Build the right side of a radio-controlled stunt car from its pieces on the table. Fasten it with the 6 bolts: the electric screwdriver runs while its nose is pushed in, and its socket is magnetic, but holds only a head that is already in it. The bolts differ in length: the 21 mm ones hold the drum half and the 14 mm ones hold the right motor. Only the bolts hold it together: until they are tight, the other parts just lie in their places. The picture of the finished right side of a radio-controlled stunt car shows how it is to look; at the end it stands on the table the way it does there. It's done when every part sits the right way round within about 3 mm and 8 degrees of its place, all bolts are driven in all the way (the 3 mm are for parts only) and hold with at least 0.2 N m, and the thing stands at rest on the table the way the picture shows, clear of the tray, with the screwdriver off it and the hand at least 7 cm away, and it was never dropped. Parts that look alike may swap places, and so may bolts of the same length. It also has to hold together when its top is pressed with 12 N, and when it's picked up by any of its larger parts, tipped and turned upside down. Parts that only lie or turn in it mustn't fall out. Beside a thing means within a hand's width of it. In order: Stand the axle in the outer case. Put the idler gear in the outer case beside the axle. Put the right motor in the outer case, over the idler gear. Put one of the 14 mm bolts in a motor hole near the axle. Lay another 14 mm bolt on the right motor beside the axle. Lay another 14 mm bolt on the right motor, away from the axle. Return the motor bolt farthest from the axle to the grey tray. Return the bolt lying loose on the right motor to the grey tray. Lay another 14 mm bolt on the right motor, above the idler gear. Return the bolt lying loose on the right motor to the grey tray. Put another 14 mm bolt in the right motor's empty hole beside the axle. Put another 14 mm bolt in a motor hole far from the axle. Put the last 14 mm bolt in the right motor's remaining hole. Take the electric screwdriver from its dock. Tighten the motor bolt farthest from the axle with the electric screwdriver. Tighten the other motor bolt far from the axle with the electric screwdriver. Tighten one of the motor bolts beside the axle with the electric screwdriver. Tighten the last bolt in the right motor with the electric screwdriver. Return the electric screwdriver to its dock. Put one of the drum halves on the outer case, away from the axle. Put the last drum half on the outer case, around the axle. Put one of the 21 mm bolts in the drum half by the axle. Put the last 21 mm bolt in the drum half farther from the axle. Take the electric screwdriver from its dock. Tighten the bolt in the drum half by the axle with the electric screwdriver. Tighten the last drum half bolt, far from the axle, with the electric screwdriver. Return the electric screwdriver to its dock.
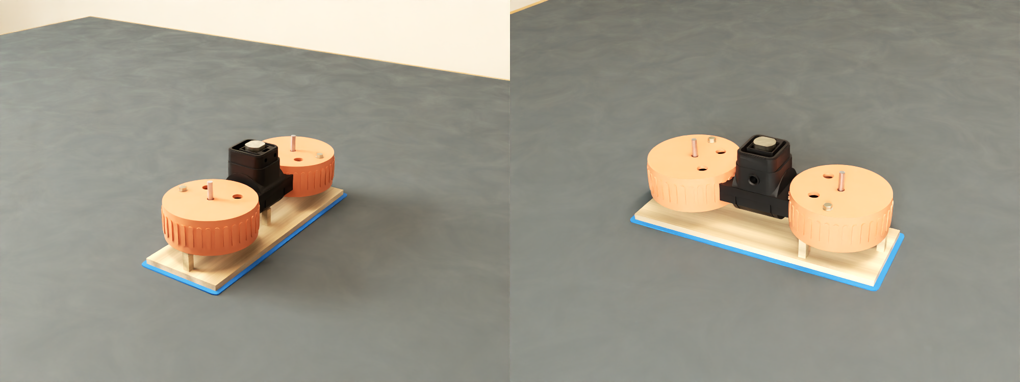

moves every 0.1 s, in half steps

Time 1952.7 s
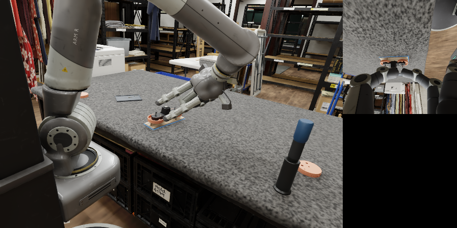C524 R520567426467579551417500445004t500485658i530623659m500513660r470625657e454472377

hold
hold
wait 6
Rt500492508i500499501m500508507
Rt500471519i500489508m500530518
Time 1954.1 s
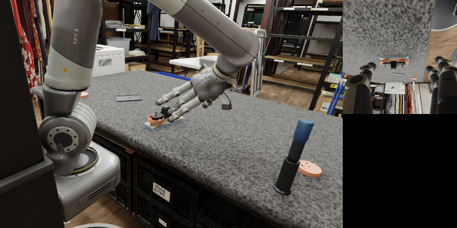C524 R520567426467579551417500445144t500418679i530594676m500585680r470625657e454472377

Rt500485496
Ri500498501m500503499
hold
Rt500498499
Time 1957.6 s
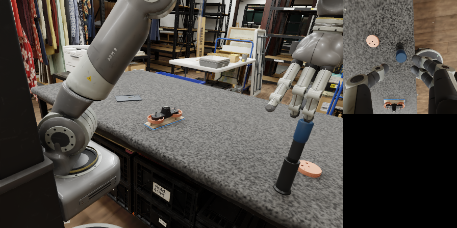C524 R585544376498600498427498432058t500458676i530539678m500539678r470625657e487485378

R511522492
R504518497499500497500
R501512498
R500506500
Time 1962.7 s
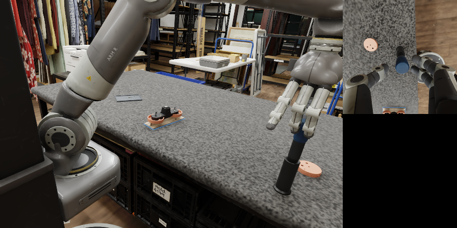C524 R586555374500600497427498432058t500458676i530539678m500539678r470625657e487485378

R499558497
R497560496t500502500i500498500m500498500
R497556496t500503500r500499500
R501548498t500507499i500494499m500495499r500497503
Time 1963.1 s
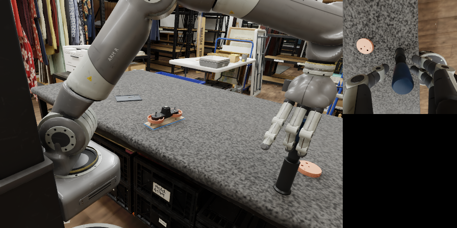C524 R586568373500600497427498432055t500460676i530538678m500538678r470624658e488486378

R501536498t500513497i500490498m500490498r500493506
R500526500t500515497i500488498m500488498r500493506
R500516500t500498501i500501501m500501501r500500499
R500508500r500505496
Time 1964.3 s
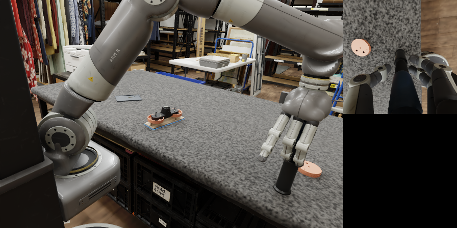C524 R586575373500600497427498432042t500466676i530532678m500532678r470625657e489486378

Rt500501500i500499500m500499500
Rt500505499i500496499m500496499r500498502
Rt500511497i500492498m500492498r500494506
Rt500515495i500489497m500489497r500493506
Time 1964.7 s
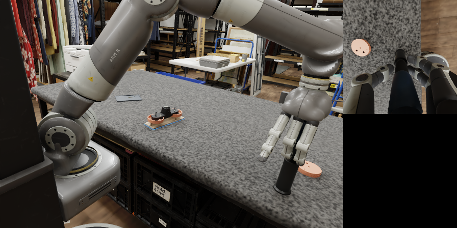C524 R586575373500600497427498432028t500474674i530525677m500526677r470621660e489486378

Rt500511497i500492498m500492498r500492506
Rt500498502i500501502m500503501r500505496
Rt500493503i500501503
Ri500500502m500503501
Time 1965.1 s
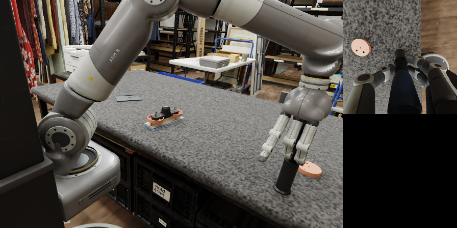C524 R586574373500600497427498432029t500475675i530522678m500527677r470624658e489486378

Rt500496501i500496500
Ri500495500
Ri500495500
Ri500495500
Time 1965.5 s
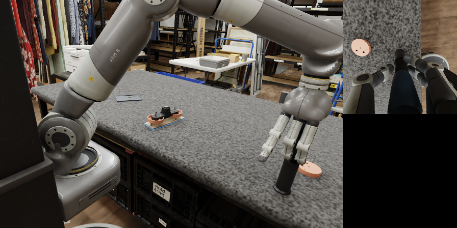C524 R586575373500600497427498432032t500472676i530517678m500528678r470624658e489486378

Ri500495500
Ri500495500
Ri500495500
Rt500504499i500497499m500497500r500501499
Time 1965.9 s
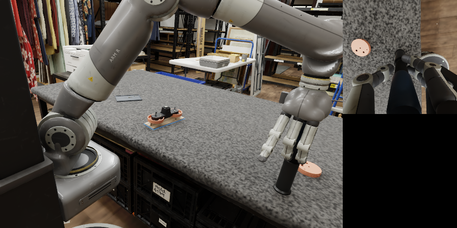C524 R586575373500600497427498432032t500472676i530513679m500528678r470624658e489486378

Rt500514495i500490495m500489497r500498502
Rt500524491i500482491m500481494r500494505
Rt500524490i500480491m500480493r500491507
R500496500t500522491i500485494m500480493r500491507
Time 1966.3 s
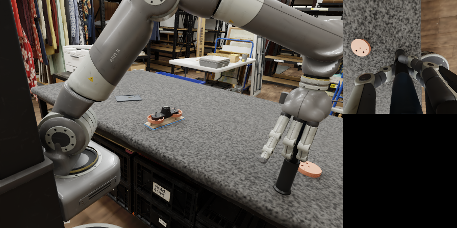C524 R586575373500600497427498432020t500481673i530504675m500524677r470613666e489486378

Rt500521491i500489495m500478492r500494504
Ri500491496m500477492r500498502
Rm500476491
Rr500501499
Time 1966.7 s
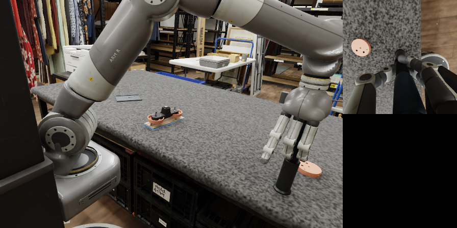C524 R586575373500600497427498432020t500481673i530503675m500525678r470608670e489486378

Rr500499500
Rr500497502
Rr500495503
Rr500495503
R500496500r500497501
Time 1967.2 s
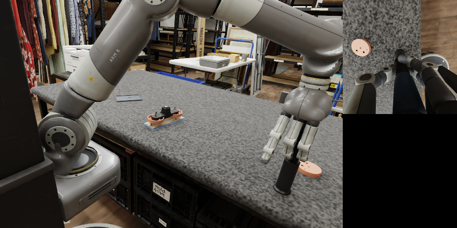C524 R586574373500600497427498432020t500481673i530503675m500525678r470604673e489486378

R500490500i500491496r500498501
R500482500r500497501
R500472500r500496502
R498460499
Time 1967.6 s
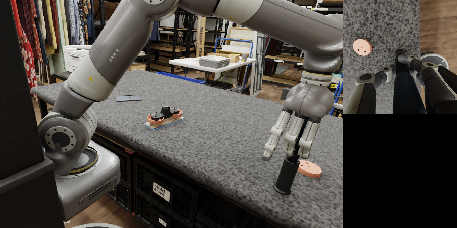C524 R586571373500600497427498432020t500481673i530503675m500525678r470600674e488486378

R498450499r500496501e493496492
R498440499m500475490r500497501
R501432498r500497501
R502430501i500492496
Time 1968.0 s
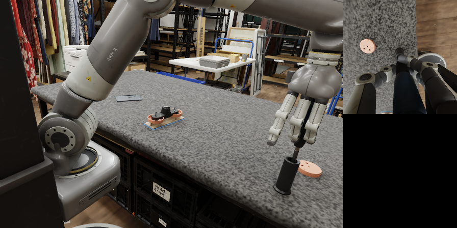C524 R586558373501600497427499432020t500481673i530503675m500525678r470596676e487485377

R502432501
R502440501i500492497
R499452502
R499468502
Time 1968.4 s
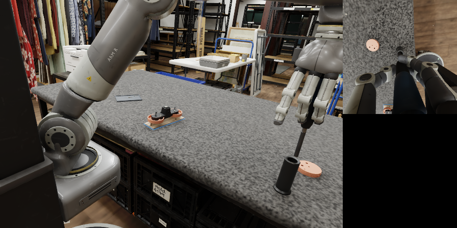C524 R586546373501600497427499432020t500482673i530504675m500525678r470595676e487486377

R499480502
hold
R498496499
hold
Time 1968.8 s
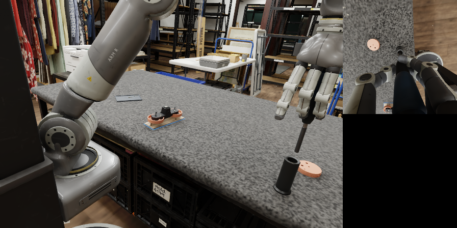C524 R586543373500600497427498432020t500482673i530504676m500525678r470595676e488486377

hold
hold
Ri500493497
hold
Rm500474489
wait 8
Ri500494497
hold
hold
hold
Ri500494498
hold
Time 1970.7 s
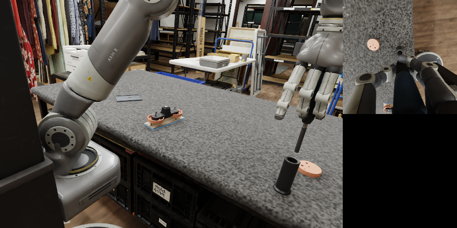C524 R586543373500600497427498432020t500482673i530504676m500525678r470595676e488486377

hold
hold
hold
Rm500473488
hold
hold
hold
hold
hold
Ri500495498
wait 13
Ri500496498
hold
hold
Rm500472487
Ri500496499
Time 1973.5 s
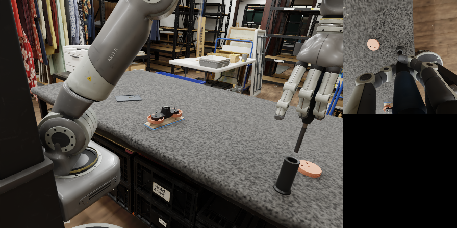C524 R586543373500600497427498432019t500482673i530504676m500524677r470595676e488486377

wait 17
Ri500497499
hold
hold
hold
hold
hold
hold
hold
Rm500472486
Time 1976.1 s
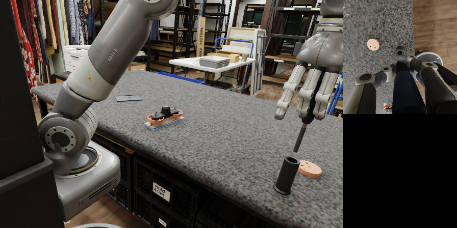C524 R586543373500600497427498432019t500482673i530504676m500524677r470595676e488486377

hold
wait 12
Rm500471487
hold
Ri500498500
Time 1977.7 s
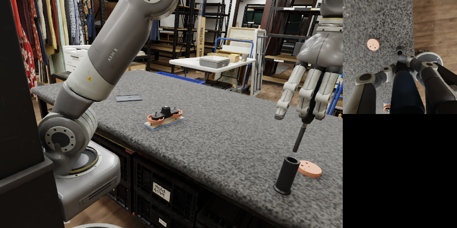C524 R586543373500600497427498432019t500482673i530504676m500524677r470595676e488486377

hold
hold
Ri500497499
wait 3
Ri500498499
hold
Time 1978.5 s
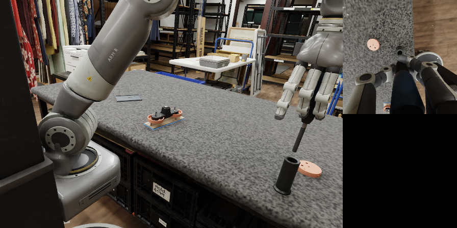C524 R586543373500600497427498432019t500481673i530504676m500524677r470595676e488486377

hold
hold
R499498502
R495498504500498500500
R488496509500496500500
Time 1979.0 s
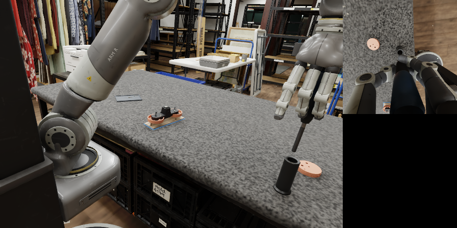C524 R586543374500600497428498431019t500482673i530504676m500524677r470595676e487485377

R475494521498492499500
R463496534498488499500
R447492546496484498500
R434488553496480498500i500498500
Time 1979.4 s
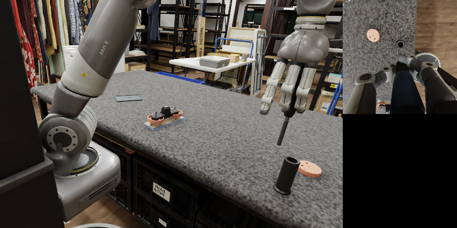C524 R576542382502600496435498424019t500482673i530504676m500524677r470595676e478480379

R426486560497476496500
R423488565497474496500m500471486
R421492566496474498500
R420496563496474498500
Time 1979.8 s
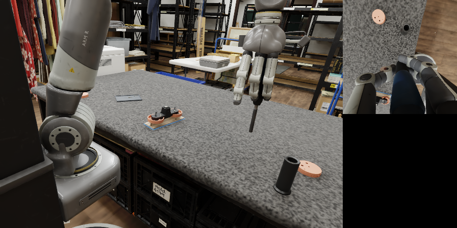C524 R559541396506600494452498413019t500482673i530504677m500524677r470595676e460474380

R421500561496474498500
R420504563497474496500
R422506567497474496500
R422506567497474496500
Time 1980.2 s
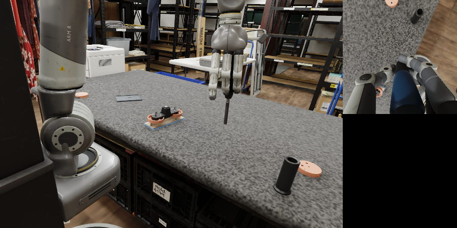C524 R542542410511599493470497405019t500482673i530504677m500524677r470595676e444471377

R425506566497474496500
R422506567499474497500
R422504567499474497500
R423504565497474496500
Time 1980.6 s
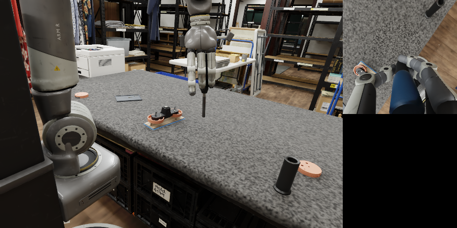C524 R524544425516599494490496401019t500482673i530504677m500524677r470595676e433470374

R425506566500474496500
R425508566500474496500e464504491
R424510563500474496500
R423514561499476497500
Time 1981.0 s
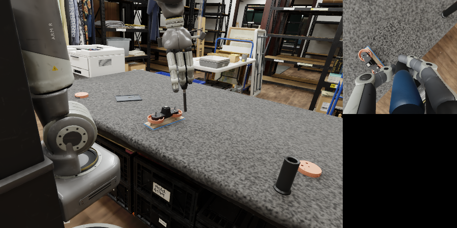C524 R508546439520598497510495401019t500482673i530504677m500524677r470595676e425471371

R423516561500474496500
R425518562502474496500
R424516563502474496500
R422518562502474496500t500519492
